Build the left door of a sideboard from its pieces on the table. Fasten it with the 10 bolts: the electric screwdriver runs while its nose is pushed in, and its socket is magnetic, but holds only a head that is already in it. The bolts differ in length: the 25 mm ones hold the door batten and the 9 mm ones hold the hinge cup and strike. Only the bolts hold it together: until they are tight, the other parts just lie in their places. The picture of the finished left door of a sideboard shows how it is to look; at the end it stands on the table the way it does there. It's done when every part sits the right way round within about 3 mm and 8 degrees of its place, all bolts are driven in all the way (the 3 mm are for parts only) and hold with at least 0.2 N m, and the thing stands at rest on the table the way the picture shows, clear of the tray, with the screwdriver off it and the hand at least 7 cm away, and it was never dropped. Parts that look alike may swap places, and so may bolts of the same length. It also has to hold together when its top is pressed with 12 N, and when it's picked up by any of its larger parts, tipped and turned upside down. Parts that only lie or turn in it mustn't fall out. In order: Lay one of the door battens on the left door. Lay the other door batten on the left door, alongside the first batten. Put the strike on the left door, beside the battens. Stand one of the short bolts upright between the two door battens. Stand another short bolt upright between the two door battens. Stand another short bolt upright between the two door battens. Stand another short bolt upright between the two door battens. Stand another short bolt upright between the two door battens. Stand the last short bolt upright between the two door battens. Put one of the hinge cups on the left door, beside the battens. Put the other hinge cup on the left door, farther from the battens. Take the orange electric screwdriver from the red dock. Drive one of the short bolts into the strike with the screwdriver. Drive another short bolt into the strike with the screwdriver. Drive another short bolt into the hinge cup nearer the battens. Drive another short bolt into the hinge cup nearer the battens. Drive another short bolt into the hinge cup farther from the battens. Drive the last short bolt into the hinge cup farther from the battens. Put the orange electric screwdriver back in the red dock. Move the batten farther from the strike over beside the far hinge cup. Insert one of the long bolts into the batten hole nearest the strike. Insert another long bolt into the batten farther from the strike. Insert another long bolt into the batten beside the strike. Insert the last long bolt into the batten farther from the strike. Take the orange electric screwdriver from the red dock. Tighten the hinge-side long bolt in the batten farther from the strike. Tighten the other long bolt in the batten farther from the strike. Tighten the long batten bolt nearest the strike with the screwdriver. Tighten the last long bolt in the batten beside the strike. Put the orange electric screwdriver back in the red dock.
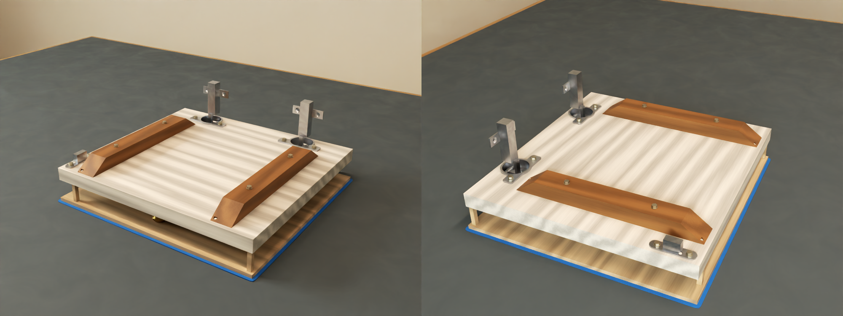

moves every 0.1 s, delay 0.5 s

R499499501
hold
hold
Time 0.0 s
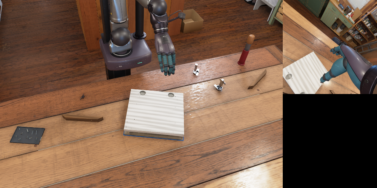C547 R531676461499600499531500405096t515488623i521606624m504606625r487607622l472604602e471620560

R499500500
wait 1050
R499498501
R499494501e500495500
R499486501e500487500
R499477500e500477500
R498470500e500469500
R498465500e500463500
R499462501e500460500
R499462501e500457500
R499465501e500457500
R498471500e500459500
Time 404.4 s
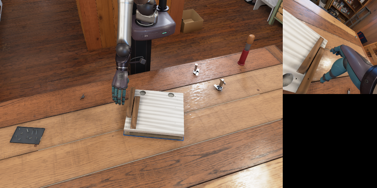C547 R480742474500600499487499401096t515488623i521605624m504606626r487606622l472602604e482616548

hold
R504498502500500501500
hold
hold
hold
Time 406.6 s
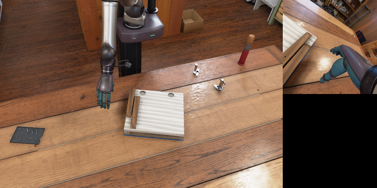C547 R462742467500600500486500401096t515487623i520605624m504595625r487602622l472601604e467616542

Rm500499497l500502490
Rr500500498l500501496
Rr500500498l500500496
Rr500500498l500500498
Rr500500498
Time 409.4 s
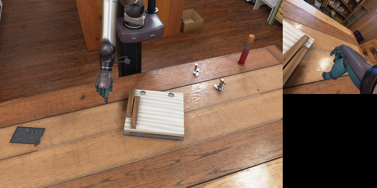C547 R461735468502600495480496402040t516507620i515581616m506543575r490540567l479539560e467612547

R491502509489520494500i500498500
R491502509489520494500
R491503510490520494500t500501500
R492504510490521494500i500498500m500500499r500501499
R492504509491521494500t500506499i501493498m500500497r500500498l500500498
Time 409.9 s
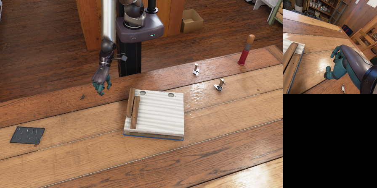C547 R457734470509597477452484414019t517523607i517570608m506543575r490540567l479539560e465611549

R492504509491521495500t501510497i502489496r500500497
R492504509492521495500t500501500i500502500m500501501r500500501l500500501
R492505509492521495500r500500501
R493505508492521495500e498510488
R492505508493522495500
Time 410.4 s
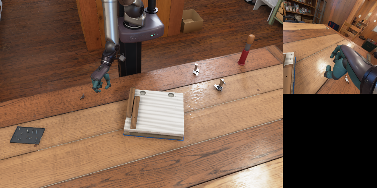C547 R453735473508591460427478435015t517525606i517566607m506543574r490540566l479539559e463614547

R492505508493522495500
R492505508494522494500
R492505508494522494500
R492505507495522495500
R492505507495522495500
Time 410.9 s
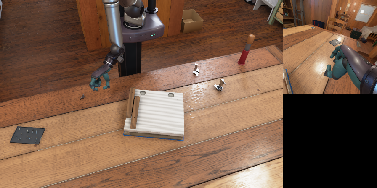C547 R449737476501585448409479464015t517526606i517568607m506544574r490540566l479539560e463617542

R493504507496522495500
R492505507496523494500
R492505507497523494500e496507494
R492505507497523494500
R491504507498523494500
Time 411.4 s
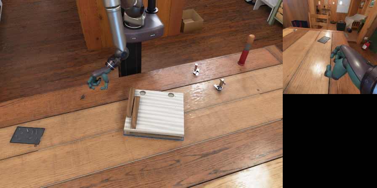C547 R445739479488580442401487501015t517526606i517568607m506544574r490540566l479539560e464621537

R491505507498522494500
R491505507499522493500
R492505507499522493500
R492505507499523493500
R492505506500522493500
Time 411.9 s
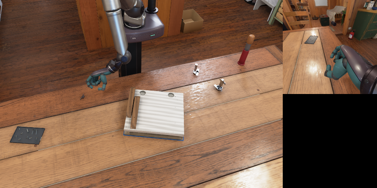C547 R441741481477579444405495532015t517526606i517568607m506544574r490540566l479539560e463624535

R491505506501522492500
R491505506501522492500
R491505506501522491500
R491506506502522491500
R491506505502521491500
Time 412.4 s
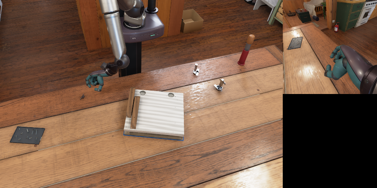C547 R436744484467582453424506564015t517526606i517568607m506544574r490540566l479539560e460626533

R491507506503521490500
R490506506503521490500
R490506505503521489500
R489506505503520489500
R489507505503520489500e477519503
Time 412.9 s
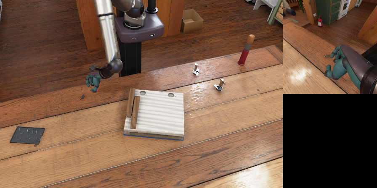C547 R433747487465587466447512584015t517526606i517568607m506544574r490540566l479539560e454630533

R489507506504519488500
R490508506504519488500
R489508506504519487500
R490509505504519487500
R489511505505519486500
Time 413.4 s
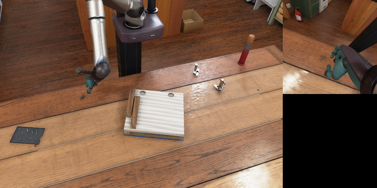C547 R428750489472594482481513597015t517526606i517568607m506544574r490540566l479539560e446637534

R489514506505517486500
R489518506504516487500
R491520506503512489500
R495522504502508493500
R498522503
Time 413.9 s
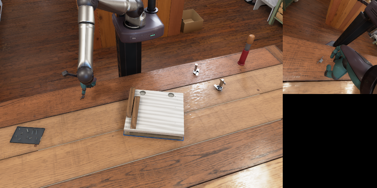C547 R424754492485599494509508599015t517526606i517568607m506544574r490540566l479539560e436647535

R500520503
R500515502
R500508502
hold
hold
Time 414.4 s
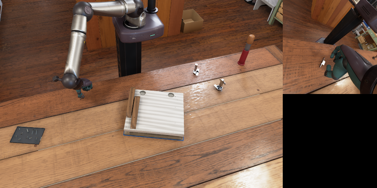C547 R421763494500600500526500597015t517526606i517568607m506544574r490540566l479539560e430659535

hold
hold
hold
hold
hold
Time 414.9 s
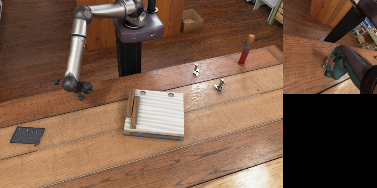C547 R421767494499600500526500597015t517526606i517568607m506544574r490540566l479539560e430662534

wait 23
R500501501
R500505501499501500500
R499510500
R498511501
R497510502
R496506503
R495502503
R493500503
R493499503
R493498504
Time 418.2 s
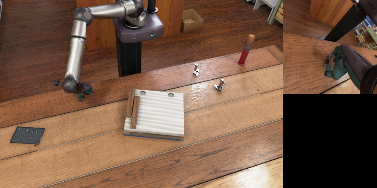C547 R420771494500600500527500596015t517526606i517568607m506544574r490540566l479539560e430665534

R493496503
R495492503
R497489501
R499491501
hold
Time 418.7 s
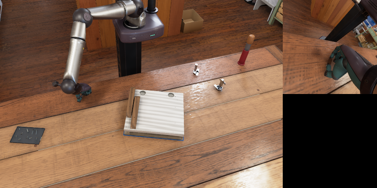C547 R417772495500600500527501596015t517526606i517568607m506544574r490540566l479539560e429666535

hold
hold
hold
hold
R501499501
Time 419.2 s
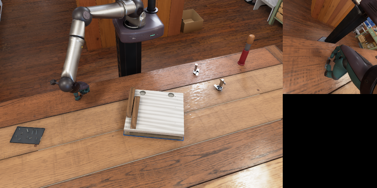C547 R415769495499600499527501596015t517526606i517568607m506544574r490540566l479539560e428664535

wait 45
R500497501
R500491501
R500484501501501502500t500499500i500501500
R501480501502501506500
R502481500504500512500t500498500i500502500
R503486500505500516500
R502491500505500519500
R502497502505501518500
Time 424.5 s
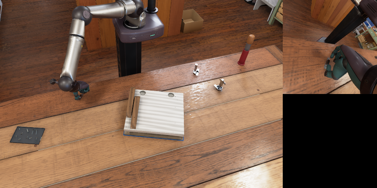C547 R415767495499600500527500596016t517526606i517568607m506544574r490540566l479539560e429662536

R501502501505501516500
R501508501504500511500
R500513501502500507500
R500514501
R501514501500500501500
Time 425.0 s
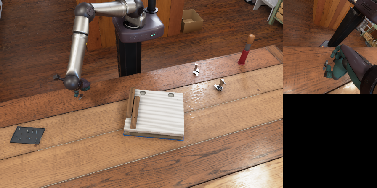C547 R415761495477597506528501596018t517524606i517570607m506544574r490540566l479539560e435657532

hold
hold
hold
hold
hold
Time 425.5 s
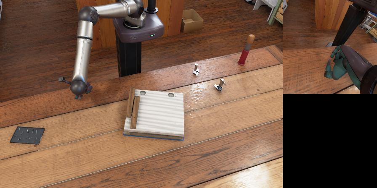C547 R415767495467594509528500596018t517524606i517570607m506544574r490540566l479539560e438661528

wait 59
R500502501
R500507502
R500512502
R501514502
R501511502
hold
hold
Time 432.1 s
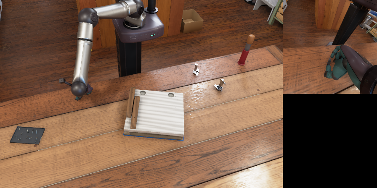C547 R415768495467594509528500596018t517524606i517570607m506544574r490540566l479539560e438662527

hold
R500499501500501500500
hold
hold
hold
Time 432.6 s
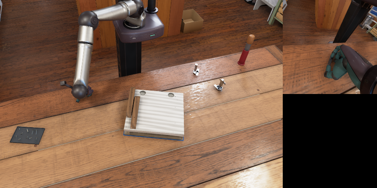C547 R415772496467594509528500596018t517524606i517570607m506544574r490540566l479539560e438665526

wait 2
Rt500502500i500498500
Rt500505500i500495500
hold
Ri500495500
Ri500495500
Rt500501500
Rt500502500i500495500
Rt500503500i500495500
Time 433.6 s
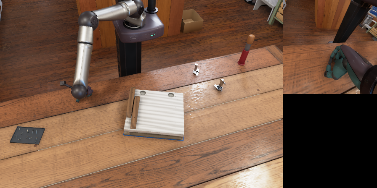C547 R415772496467594510529500596013t517527606i517567607m506544574r490540566l479539560e438665526

Rt500504500
Rt500500499i500499499
Rt501502499i501497498m500500498r500501499l500500498
Rt501504498i501495497m500500497r500500497
Rt501505498m500500497l501500497
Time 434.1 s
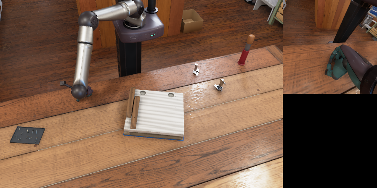C547 R415772496467594510529500596007t517530606i518561608m506544574r490540566l479539560e438665526

Rt500506497i501493497m500500497r500500497
Rm500500497r500500497l501501497
R501497501t500506498m500500497r500500497
R500493501t500505498m500500497r500500497l500500498
R500487501m500500497r500500497l500500498
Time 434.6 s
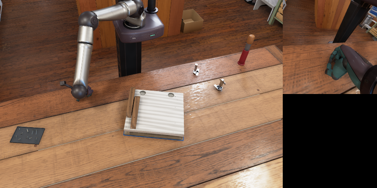C547 R415772496467594510529500596006t518532606i518560608m506544572r490540564l479539558e438665526

R500483501m500500497l500500498
R501485501m500500497r500501497l500501498
Rm500500497l500501498
Rm500501498
Rm500501498r499501499l500501499
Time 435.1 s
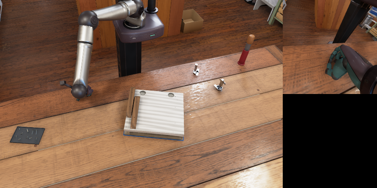C547 R415771496467594510529500596005t518532606i518560608m506544567r490540560l479540554e437664527

Rl500501499
Rr499502499
hold
hold
hold
hold
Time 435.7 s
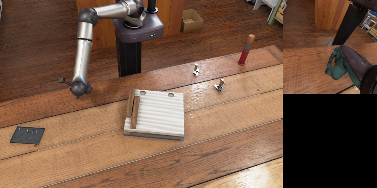C547 R415767496467594510529500596006t518532606i518561608m506545562r490543556l478542551e438661528

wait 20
R501493501
R501485501
R504478499500496500500
R509475495500490500500
R515477492500484500500
R517480489500480501500
R517484488500478501500
R517487488500477501500
R518489488500477500500
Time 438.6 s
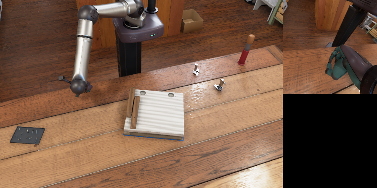C547 R416761495467594508525500597006t518532606i518561608m506545562r490543556l478542551e439656529

R518490488500477500500
R518492489500477500500
R517492488499477500500
R517493489499477500500
R516493488499477500500
